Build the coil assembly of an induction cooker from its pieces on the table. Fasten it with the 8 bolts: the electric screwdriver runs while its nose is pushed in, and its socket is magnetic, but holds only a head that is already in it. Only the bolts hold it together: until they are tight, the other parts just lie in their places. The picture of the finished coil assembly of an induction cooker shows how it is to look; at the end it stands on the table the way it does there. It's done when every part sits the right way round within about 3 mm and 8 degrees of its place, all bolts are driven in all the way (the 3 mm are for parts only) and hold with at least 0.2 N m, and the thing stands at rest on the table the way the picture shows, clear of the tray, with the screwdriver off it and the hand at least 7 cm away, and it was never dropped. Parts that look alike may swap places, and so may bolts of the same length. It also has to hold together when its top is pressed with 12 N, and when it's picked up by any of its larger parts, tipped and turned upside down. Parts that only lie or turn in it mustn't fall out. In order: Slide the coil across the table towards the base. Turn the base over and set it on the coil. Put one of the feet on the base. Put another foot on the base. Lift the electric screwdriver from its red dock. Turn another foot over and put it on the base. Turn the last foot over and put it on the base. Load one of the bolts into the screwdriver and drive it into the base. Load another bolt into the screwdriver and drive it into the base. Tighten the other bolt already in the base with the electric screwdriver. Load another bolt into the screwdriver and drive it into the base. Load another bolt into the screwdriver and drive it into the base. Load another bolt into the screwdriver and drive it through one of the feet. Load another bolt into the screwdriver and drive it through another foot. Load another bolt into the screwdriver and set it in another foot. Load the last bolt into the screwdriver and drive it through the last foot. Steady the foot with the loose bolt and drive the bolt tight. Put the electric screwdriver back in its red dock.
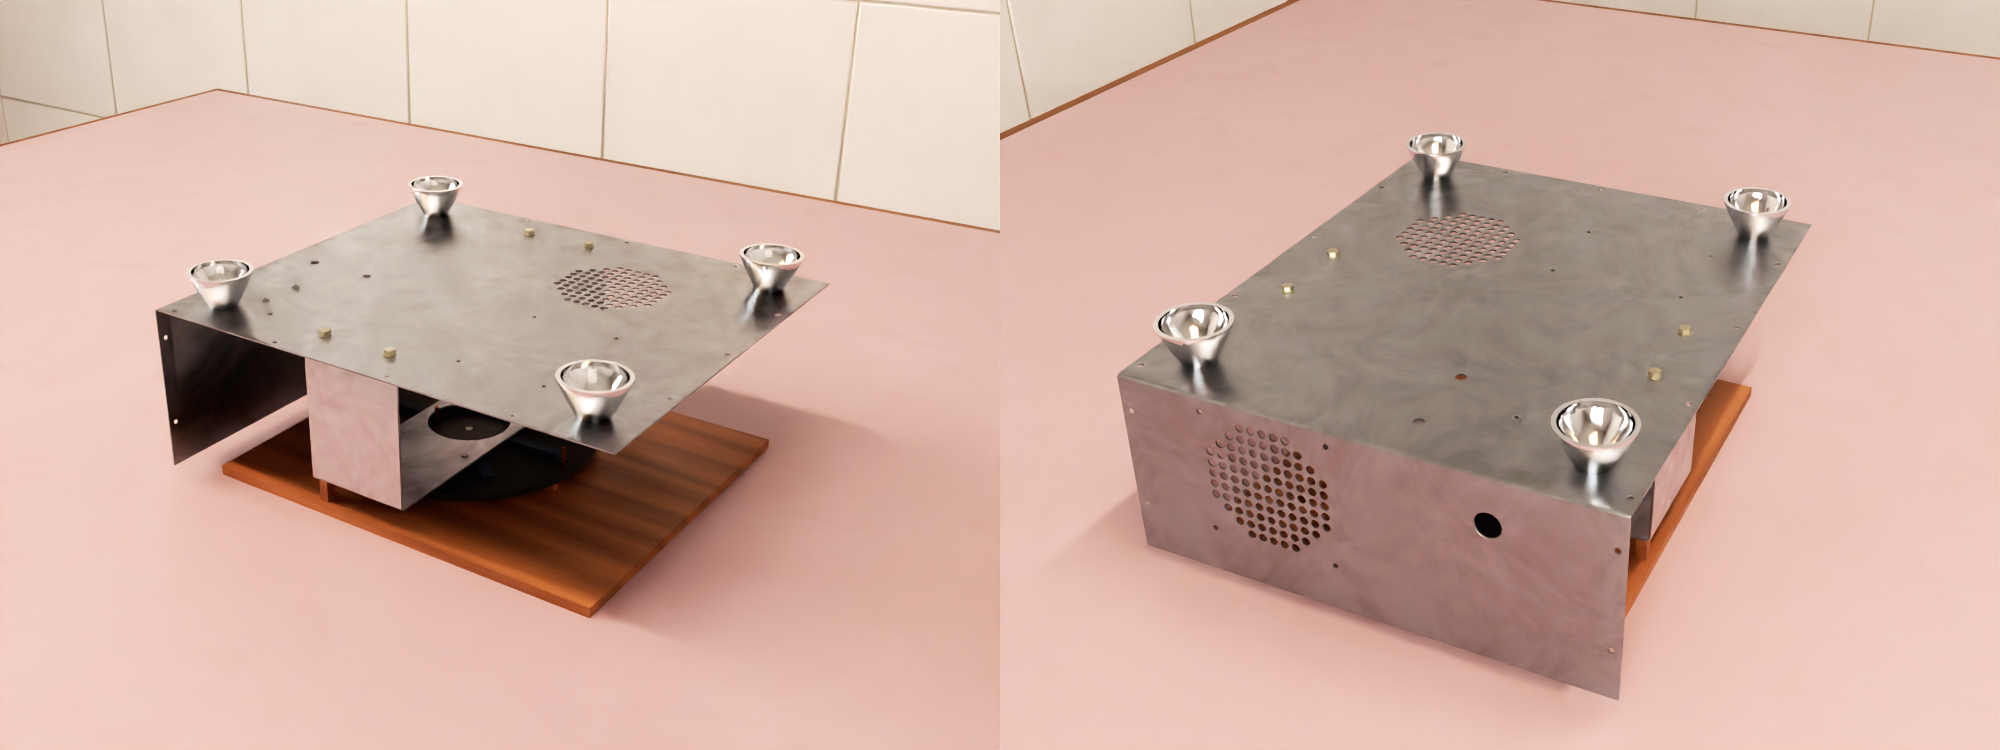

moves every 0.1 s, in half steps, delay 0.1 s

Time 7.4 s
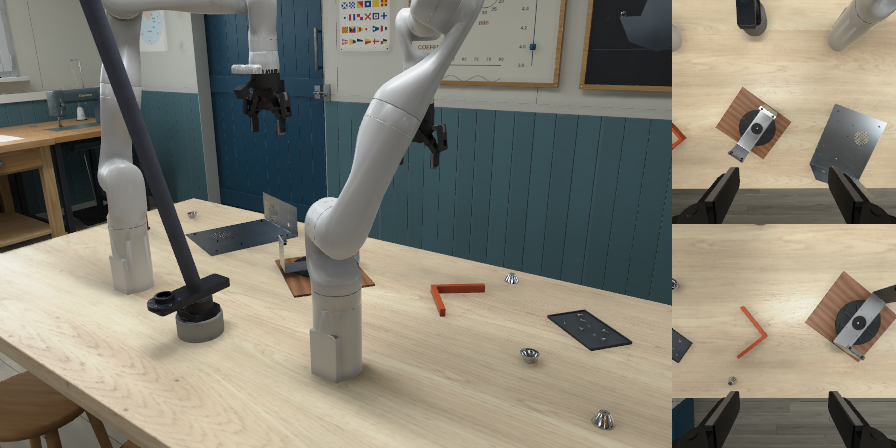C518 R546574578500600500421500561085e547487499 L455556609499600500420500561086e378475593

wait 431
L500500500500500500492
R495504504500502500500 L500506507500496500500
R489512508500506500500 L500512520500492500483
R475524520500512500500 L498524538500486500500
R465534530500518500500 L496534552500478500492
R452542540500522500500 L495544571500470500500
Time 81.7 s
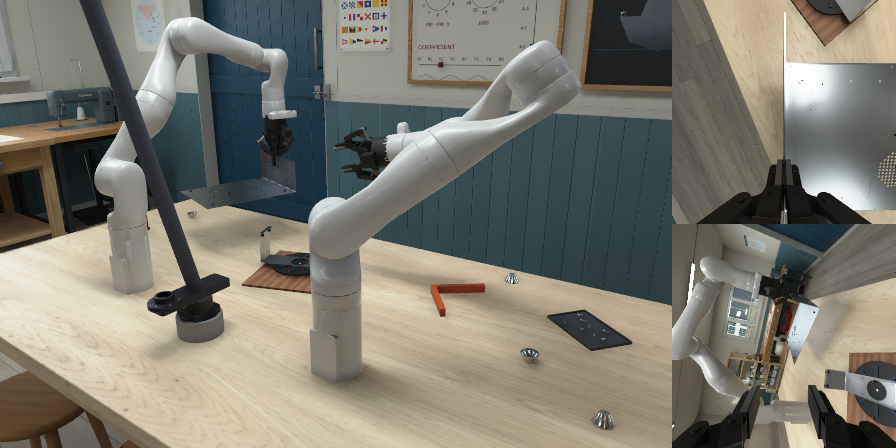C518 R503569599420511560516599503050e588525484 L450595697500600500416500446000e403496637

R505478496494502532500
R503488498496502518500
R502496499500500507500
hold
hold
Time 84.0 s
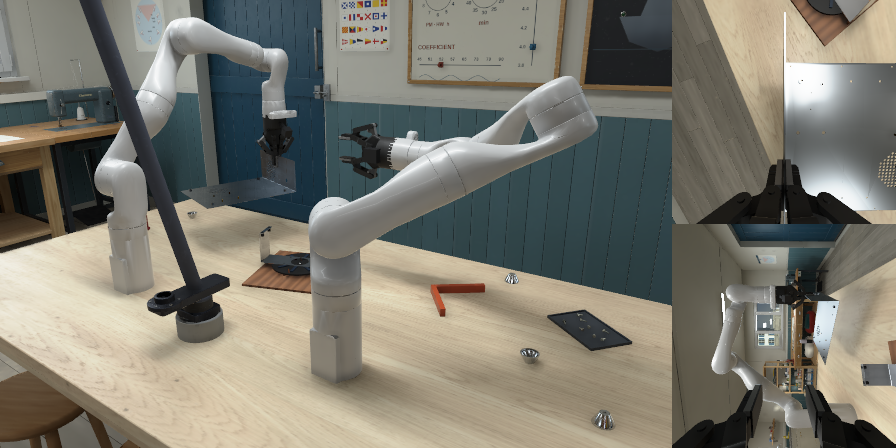C518 R504566598420500560500600500045e592532483 L450595697500600499416499446000e403496637

hold
hold
hold
hold
hold
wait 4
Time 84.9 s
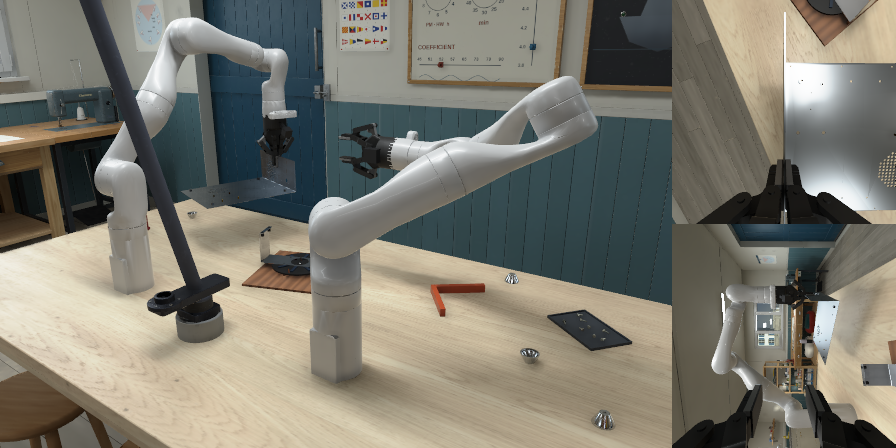C518 R504566598420500560500600500045e592532483 L450595697500600500416499446000e403496637

hold
hold
hold
hold
hold
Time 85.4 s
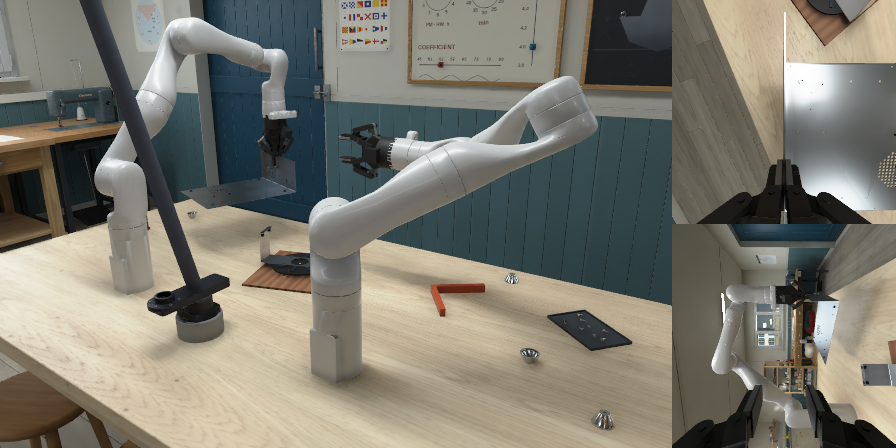C518 R504566598420500560500600500045e592532483 L450595697500600499416500446000e403496637

hold
hold
hold
hold
hold
hold
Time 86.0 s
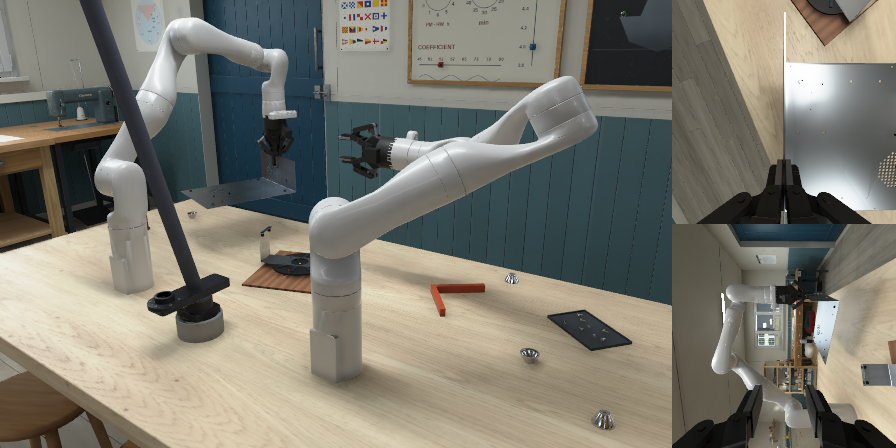C518 R504566598420500560500600500045e592532483 L450595697500600500416500446000e403496637

hold
hold
hold
hold
hold
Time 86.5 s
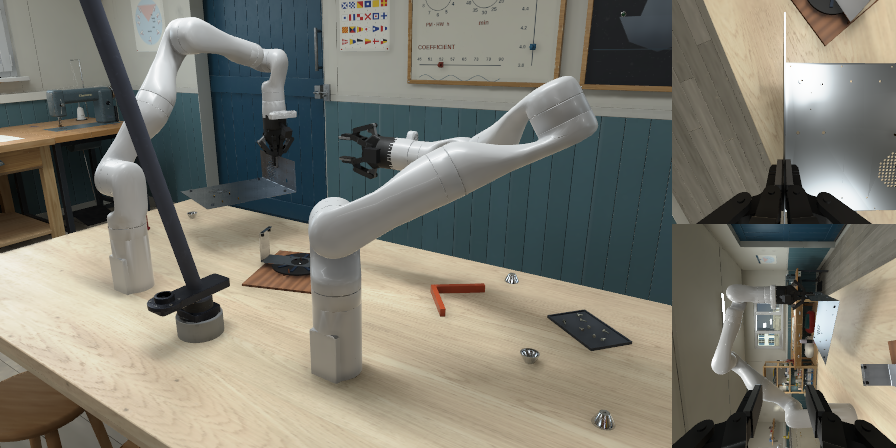C518 R504566598420500560500600500045e592532483 L450595697500600500416500446000e403496637

hold
hold
hold
hold
hold
